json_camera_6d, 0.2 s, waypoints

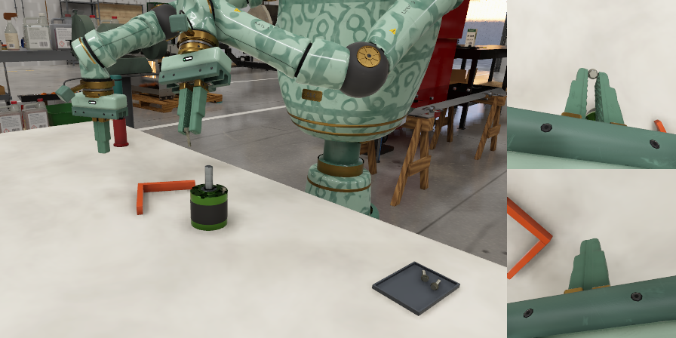R -341 -49 923, -3 94 33, -96 -11 24, 0. L -102 -69 648, -6 97 -24, -91 5 42, 11. Base. Camera 367, 3 -94 -33
{"right": {"position": [-0.341, -0.049, 0.923], "rotation": [-0.263, 0.311, -0.913, -0.964, -0.112, 0.240], "gripper": 0.000}, "left": {"position": [-0.102, -0.069, 0.648], "rotation": [-0.419, -0.240, -0.876, -0.906, 0.048, 0.420], "gripper": 0.011}, "base": [0.000, 0.000, 0.000]}

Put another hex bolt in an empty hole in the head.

{"right": {"position": [-0.341, -0.049, 0.923], "rotation": [-0.263, 0.310, -0.914, -0.964, -0.112, 0.240], "gripper": 0.000}, "left": {"position": [-0.106, -0.059, 0.699], "rotation": [-0.379, -0.120, -0.917, -0.925, 0.048, 0.376], "gripper": 0.000}, "base": [0.000, 0.000, 0.000]}
